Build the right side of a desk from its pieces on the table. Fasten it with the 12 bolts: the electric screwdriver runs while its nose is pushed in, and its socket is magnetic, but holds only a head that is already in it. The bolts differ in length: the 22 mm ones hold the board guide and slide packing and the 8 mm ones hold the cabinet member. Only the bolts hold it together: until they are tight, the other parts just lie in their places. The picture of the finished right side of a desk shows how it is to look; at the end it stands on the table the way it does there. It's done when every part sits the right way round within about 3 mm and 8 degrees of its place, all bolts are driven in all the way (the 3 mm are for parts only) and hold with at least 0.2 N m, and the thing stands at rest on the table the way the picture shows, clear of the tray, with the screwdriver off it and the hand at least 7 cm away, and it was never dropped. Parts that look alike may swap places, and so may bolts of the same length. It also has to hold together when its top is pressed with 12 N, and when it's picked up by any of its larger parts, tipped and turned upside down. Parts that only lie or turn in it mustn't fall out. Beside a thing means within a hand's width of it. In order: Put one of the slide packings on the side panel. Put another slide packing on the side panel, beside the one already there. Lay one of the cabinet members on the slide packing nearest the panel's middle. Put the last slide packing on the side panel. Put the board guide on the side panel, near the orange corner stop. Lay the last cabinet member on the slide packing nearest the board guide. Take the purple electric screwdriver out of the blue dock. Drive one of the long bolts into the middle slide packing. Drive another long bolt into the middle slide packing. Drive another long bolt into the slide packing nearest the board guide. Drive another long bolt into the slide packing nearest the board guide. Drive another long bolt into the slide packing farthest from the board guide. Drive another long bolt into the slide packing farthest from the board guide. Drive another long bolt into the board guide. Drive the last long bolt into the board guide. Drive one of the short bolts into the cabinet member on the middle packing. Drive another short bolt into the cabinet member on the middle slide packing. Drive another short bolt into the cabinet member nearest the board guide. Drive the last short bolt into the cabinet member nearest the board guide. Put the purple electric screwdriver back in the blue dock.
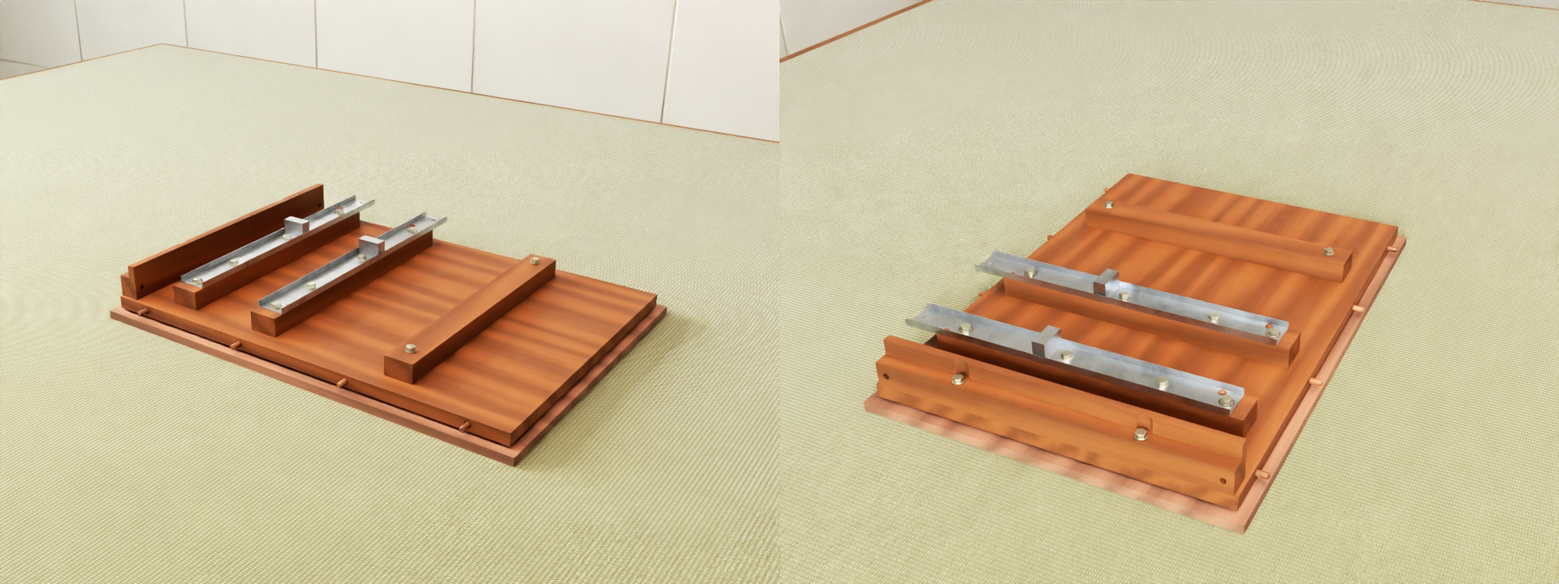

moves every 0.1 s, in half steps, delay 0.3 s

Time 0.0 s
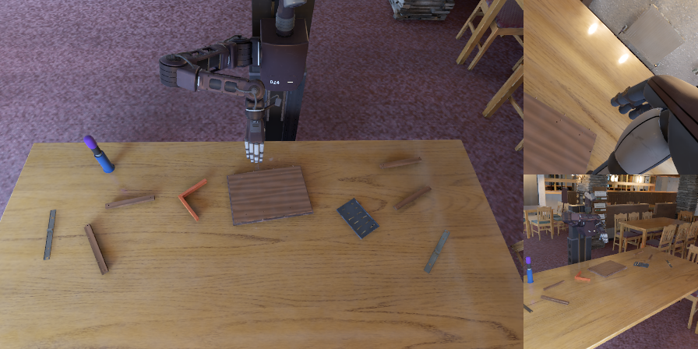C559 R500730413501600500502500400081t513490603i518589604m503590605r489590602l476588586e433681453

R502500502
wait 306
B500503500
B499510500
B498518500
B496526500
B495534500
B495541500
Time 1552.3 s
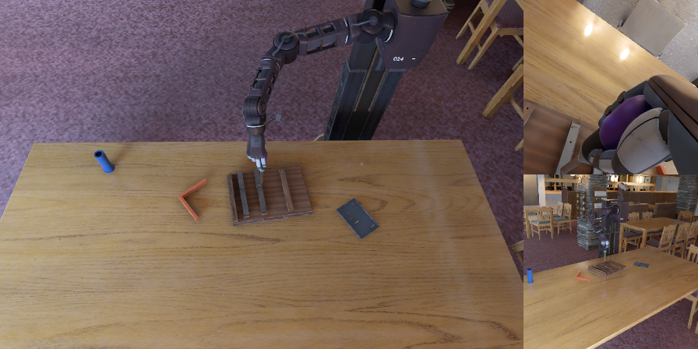C559 R503744409515599499493500400022t512521604i519555605m505557605r491536547l482535542e524688495

hold
hold
hold
Rt502516496
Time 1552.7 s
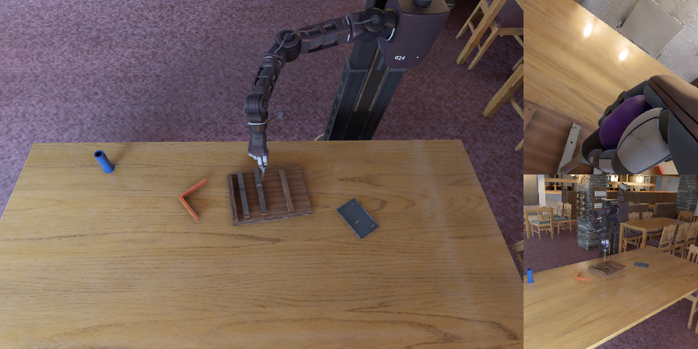C559 R504743410515599498492499400022t512521604i519555605m506557605r491536547l482535542e525688494

hold
hold
hold
Rm499492497
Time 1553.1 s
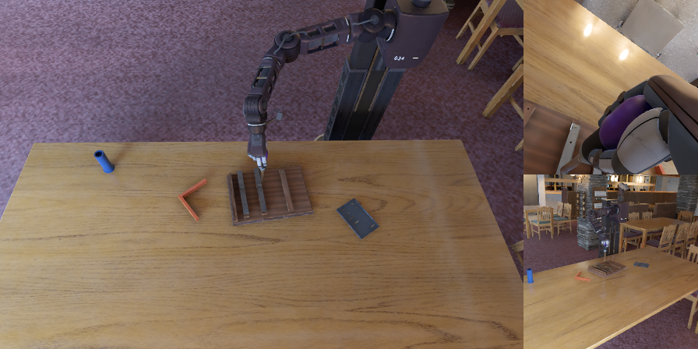C559 R504743410515599498492499400022t512521604i519555605m506557605r491536547l482535542e525688494

R504494502
hold
Re500514502
R502498502
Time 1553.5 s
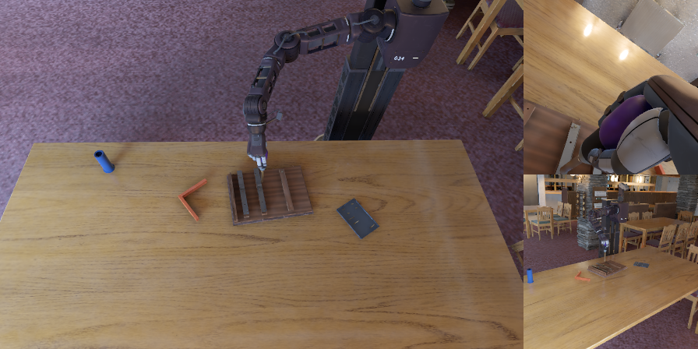C559 R504743410515599498492500400022t513521605i519555605m505557605r491536547l482535542e525688494

R502500502
hold
hold
hold
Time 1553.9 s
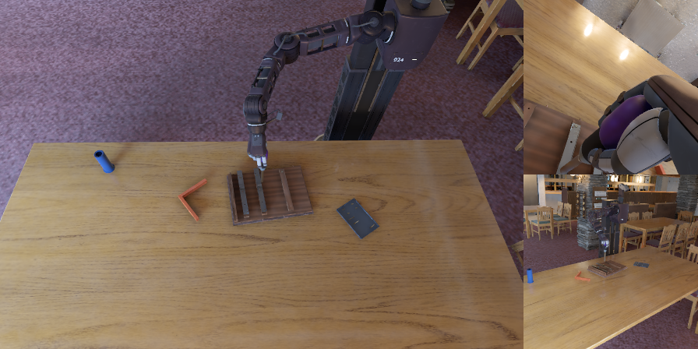C559 R504744410515599498493500400022t513521605i519555605m505557605r491536547l482535542e525690495

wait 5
R510496498500498500500
R520496494500494500500
R540496485500488500500
R558496477500480500500
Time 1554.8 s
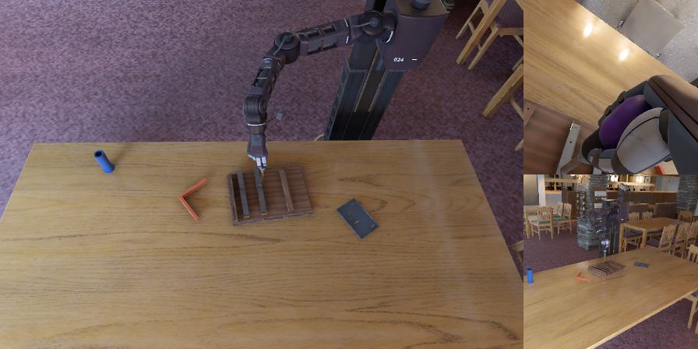C559 R504744410515599499493500400022t513521605i519555605m505557605r491536547l482535542e525690495

R578498467500474500500
R591498461500468500500
R601500456500466502500
R601500458500466500500
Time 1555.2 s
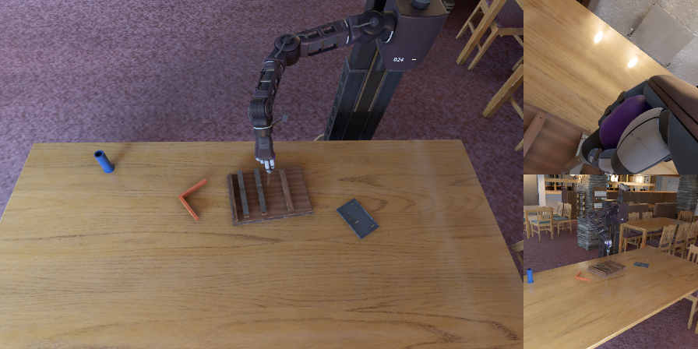C559 R514744405515599500505500400022t513521605i519555605m505557605r491536547l482535542e526691492

R601500458500466500500
R599500459500466500500
R603500458500466500500
R603500458500466500500e535512441
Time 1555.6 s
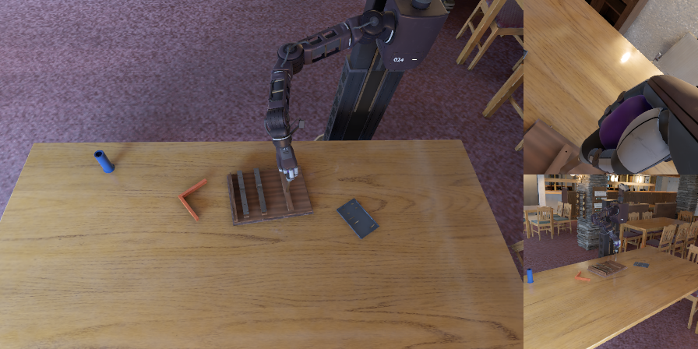C559 R533744397514599504527500404022t513521605i519555605m505557605r491536547l482535542e529695483

R603500458500466500500
R603498460498466500500
R603498462498464500500
R601500460500466500500
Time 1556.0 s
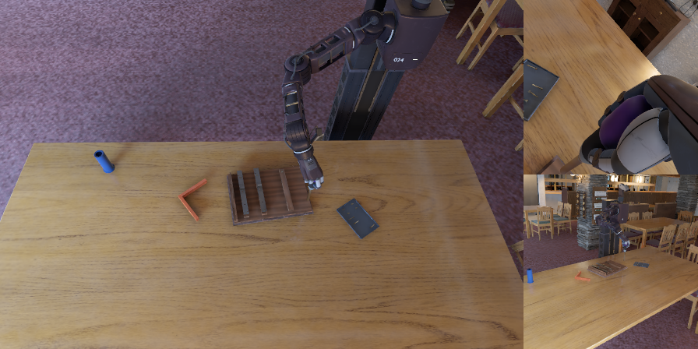C559 R553745389513599507549500413022t513521605i519555605m505557605r491536547l482535542e536698472

R601500460500466500500
R601500458500466502500
R595504463498468502500
R583514465500472500500t500516496
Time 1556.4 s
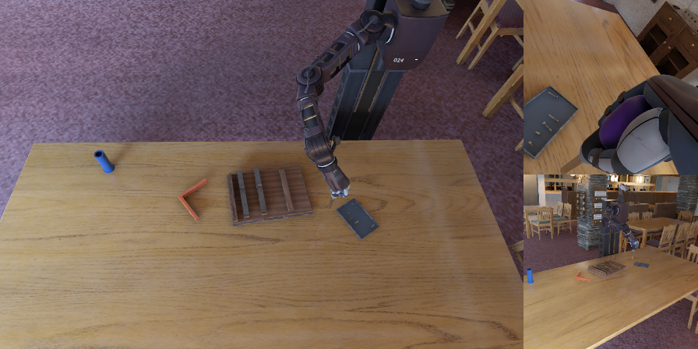C559 R572746381511599510568500426022t513521605i519555605m505557605r491536547l482535542e548701459

R564528475500478500500
R544540481500486500500
R524540494498492502500
R512532500
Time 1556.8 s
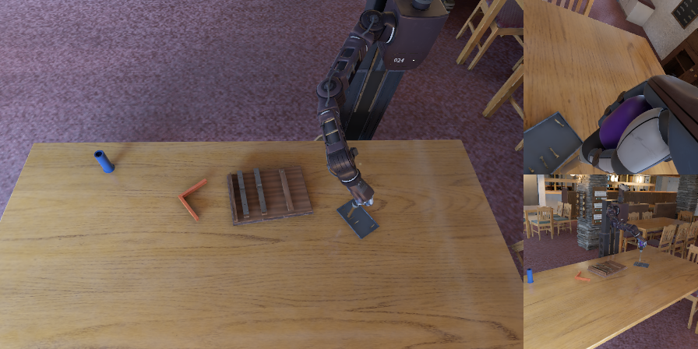C559 R589749374509599512581500441022t512521605i519555605m505557605r491536547l482535542e565701447

R504518504
R500506504t501516495
hold
Ri499493497
